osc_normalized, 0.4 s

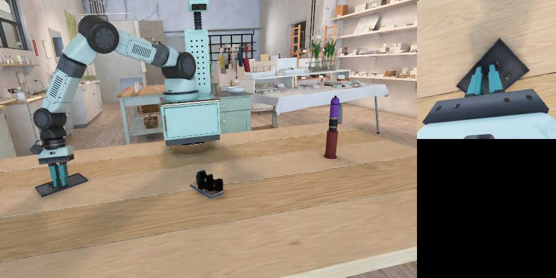R 261 -499 19, 17 -1 -99, -5 -100 0, 16. Camera 1149 -133 392, -94 18 -29, 20 98 -6

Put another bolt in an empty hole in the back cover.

[-0.001, -0.001, -0.008, 0.000, 0.000, 0.000, 0.79]
